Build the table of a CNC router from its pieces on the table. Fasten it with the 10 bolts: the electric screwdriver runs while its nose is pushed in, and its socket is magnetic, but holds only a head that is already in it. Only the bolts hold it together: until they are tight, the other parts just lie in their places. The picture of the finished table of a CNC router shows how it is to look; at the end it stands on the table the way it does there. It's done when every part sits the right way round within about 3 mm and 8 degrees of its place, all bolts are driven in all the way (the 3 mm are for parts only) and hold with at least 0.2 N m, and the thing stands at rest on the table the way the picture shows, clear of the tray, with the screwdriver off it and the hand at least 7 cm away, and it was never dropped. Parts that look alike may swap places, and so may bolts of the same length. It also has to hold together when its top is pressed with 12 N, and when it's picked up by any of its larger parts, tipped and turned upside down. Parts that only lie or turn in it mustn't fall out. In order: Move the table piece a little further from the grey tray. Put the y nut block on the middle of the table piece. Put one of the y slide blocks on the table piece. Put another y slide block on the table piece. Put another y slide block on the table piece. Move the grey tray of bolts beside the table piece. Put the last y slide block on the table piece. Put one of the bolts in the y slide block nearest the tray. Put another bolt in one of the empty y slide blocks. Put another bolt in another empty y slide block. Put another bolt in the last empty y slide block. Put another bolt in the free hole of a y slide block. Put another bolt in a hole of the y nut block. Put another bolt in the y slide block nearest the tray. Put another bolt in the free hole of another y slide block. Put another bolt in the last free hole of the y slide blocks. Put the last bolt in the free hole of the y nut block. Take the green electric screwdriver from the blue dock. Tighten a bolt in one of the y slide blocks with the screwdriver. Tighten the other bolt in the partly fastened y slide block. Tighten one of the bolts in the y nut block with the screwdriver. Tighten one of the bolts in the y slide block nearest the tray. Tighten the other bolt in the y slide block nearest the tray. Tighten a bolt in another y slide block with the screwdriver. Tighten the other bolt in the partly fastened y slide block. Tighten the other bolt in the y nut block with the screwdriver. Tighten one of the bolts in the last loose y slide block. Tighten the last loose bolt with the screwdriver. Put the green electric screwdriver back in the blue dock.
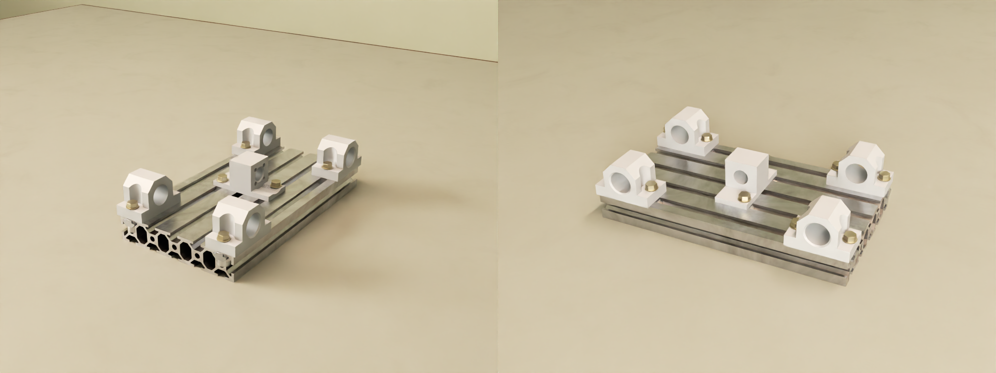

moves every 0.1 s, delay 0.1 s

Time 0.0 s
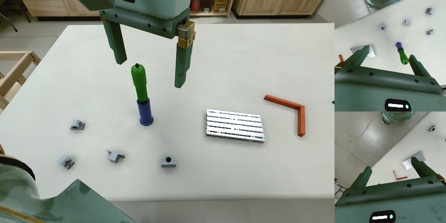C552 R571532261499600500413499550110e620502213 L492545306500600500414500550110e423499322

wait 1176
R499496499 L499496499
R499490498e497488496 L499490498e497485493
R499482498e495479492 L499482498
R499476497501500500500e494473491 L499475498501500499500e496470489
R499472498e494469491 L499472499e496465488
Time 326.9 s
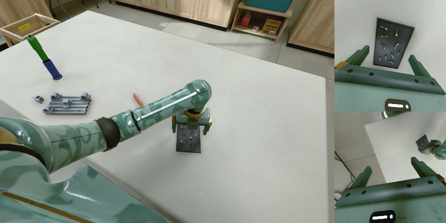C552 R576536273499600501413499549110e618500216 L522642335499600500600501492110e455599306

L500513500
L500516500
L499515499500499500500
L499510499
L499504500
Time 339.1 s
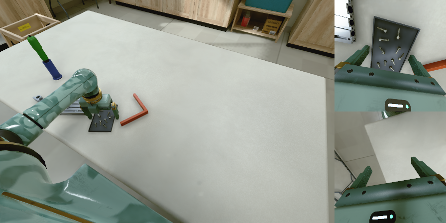C552 R576536273499600501413499549110e618500217 L429649357500600500600500500110e398590291

L501482500
L501474500
L500468500500500500460
L499466499499500500460
L499467498499500500466e489481507
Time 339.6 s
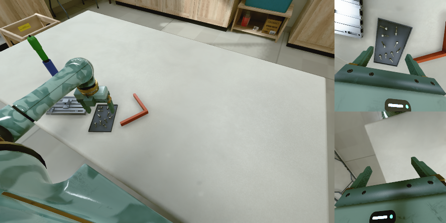C552 R576536273499600501413499549110e618500216 L429635357499600500600501500070e393583293

L500473499
L501482500
L501491500
hold
hold
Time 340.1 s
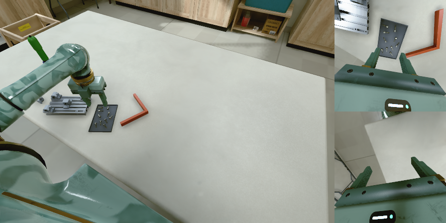C552 R576536273499600501413499549110e619500216 L429627357499600499600501500055e390578295

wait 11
B499504500
B497510500
B494516500
B492523500
B490528499
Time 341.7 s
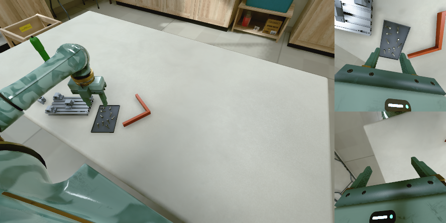C553 R575539270499600501413499550110e615503214 L427630354499600499600501500055e387581293

B489533499
B487538500
B486541500
L498500500 B486542500
B485544499
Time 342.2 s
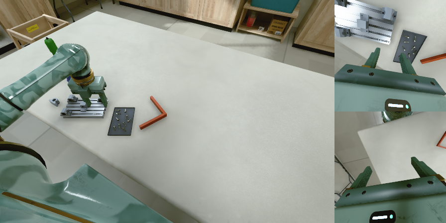C552 R571538274500600501413499550110e614502218 L424629359499600499600501500055e386580297

B485543499
B486542500
B487538500
B488535500
B490531500
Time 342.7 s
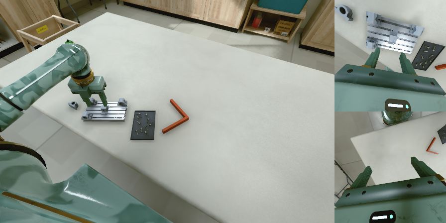C552 R574536276500600501413499550110e617500220 L427627361499600499600501500055e389577299

B491526499
B493520499
B496513500
B498506500
hold
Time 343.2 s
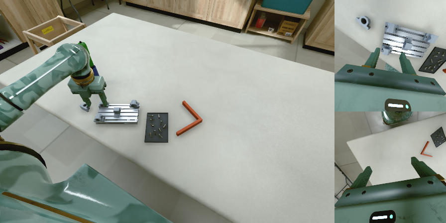C552 R576540271500600501413499550110e618504215 L429631356500600499600500499055e390582295

hold
hold
hold
hold
hold
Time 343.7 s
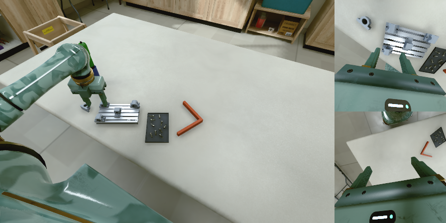C552 R576540271500600501413499550110e618504214 L430631356499600499600501499055e391582294

hold
hold
hold
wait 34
L497499502500502500500
L491499506500505500500
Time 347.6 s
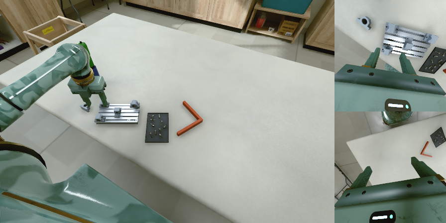C552 R576540271499600501413499550110e618504214 L430631356499600499600501499055e391582294

L482499511500510500500
L473501517500514500500
L467505520500518500500
L464511521500521500500e510509504
L468517518500521500500
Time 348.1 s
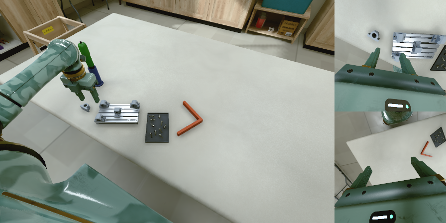C552 R576540271499600501413499550110e618504214 L417632364500600499597500474055e393583296

L475522513501520500500
L484521508501515501500
L493518503
L499512500
L500506499
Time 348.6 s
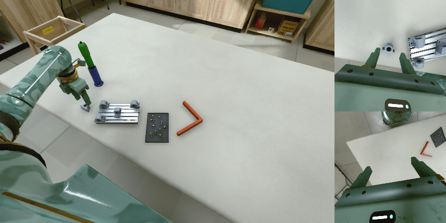C552 R577540271499600501413499550110e618504214 L408643369500600499587499450055e398587298

hold
hold
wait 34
L500500499
L499506499
L497513499
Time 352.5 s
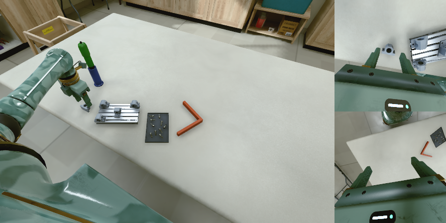C552 R577540271499600501413499550110e618504214 L407644369500600499587500451055e397587297

L497516499
L498516498
L498515498
L499513499
L500508500
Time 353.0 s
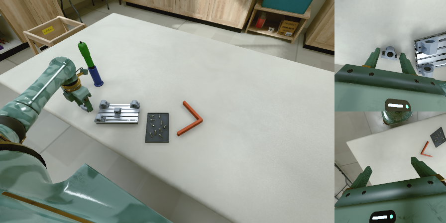C552 R577540271499600501413499550110e618504214 L406652368500600499587500451055e399590297

L501503500
hold
L500501500500500500460
L500501500500500500460
L500501500500501500460
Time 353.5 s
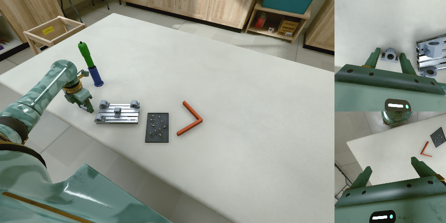C553 R578536273499600501413499549110e620500217 L406650370499600499587500451055e401587298

L501501499500501499490
L501501499500500499490
L501501499500500500490
hold
hold
